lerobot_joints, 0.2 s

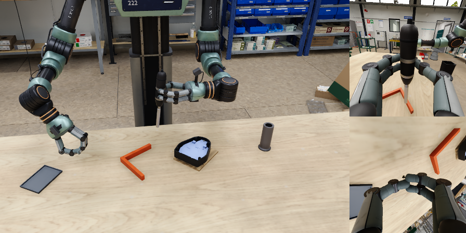R joints 3 26 82 59 -75 -96, 480 -290 61, 23 52 -83, -1 85 53, 0, tips 0 -5 129, 12 4 130, -12 3 130. L joints 1 -1 89 93 -87 0, 440 -3 257, 6 -100 7, -100 -6 1, 24, tips 0 21 145, 12 -21 145, -12 -20 146. Torso joints 802. Base. Camera 1354 -86 720, -84 12 -52, 14 99 0
{"right_j1.pos": 2.7, "right_j2.pos": 26.0, "right_j3.pos": 82.4, "right_j4.pos": 59.2, "right_j5.pos": -75.2, "right_j6.pos": -95.7, "right_grip.pos": 0, "right_thumb_x.pos": 0.0, "right_thumb_y.pos": -4.6, "right_thumb_z.pos": 129.1, "right_index_x.pos": 11.5, "right_index_y.pos": 3.7, "right_index_z.pos": 130.5, "right_middle_x.pos": -11.5, "right_middle_y.pos": 2.8, "right_middle_z.pos": 129.8, "left_j1.pos": 1.4, "left_j2.pos": -0.9, "left_j3.pos": 88.7, "left_j4.pos": 93.1, "left_j5.pos": -86.5, "left_j6.pos": 0.3, "left_grip.pos": 19, "left_thumb_x.pos": 0.0, "left_thumb_y.pos": 20.7, "left_thumb_z.pos": 145.0, "left_index_x.pos": 11.5, "left_index_y.pos": -20.6, "left_index_z.pos": 145.4, "left_middle_x.pos": -11.5, "left_middle_y.pos": -20.4, "left_middle_z.pos": 146.1, "t1.pos": 802.2, "forward.pos": 0.0, "left.pos": 0.0, "turn_left.pos": 0.0}

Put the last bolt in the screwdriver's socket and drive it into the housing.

{"right_j1.pos": -0.4, "right_j2.pos": 26.1, "right_j3.pos": 83.8, "right_j4.pos": 65.8, "right_j5.pos": -70.4, "right_j6.pos": -83.5, "right_grip.pos": 0, "right_thumb_x.pos": 0.0, "right_thumb_y.pos": 0.1, "right_thumb_z.pos": 126.0, "right_index_x.pos": 11.5, "right_index_y.pos": -0.3, "right_index_z.pos": 128.4, "right_middle_x.pos": -11.5, "right_middle_y.pos": 0.5, "right_middle_z.pos": 128.1, "left_j1.pos": 2.1, "left_j2.pos": -1.3, "left_j3.pos": 87.3, "left_j4.pos": 94.4, "left_j5.pos": -87.1, "left_j6.pos": -0.5, "left_grip.pos": 7, "left_thumb_x.pos": 0.0, "left_thumb_y.pos": -7.5, "left_thumb_z.pos": 131.6, "left_index_x.pos": 11.5, "left_index_y.pos": 0.0, "left_index_z.pos": 137.7, "left_middle_x.pos": -11.5, "left_middle_y.pos": 3.5, "left_middle_z.pos": 136.2, "t1.pos": 802.3, "forward.pos": 0.0, "left.pos": 0.1, "turn_left.pos": 0.0}
